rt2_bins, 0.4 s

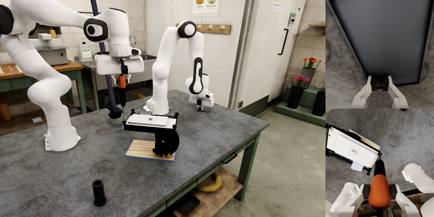R 382 -139 410, 2 -1 -100, -35 -94 0, 34. L 246 635 17, 0 0 -100, 95 30 0, 10. Camera 1133 -550 649, -69 60 -41, 65 76 2

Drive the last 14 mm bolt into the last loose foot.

0 127 128 125 128 128 128 255 128 128 128 128 128 128 224
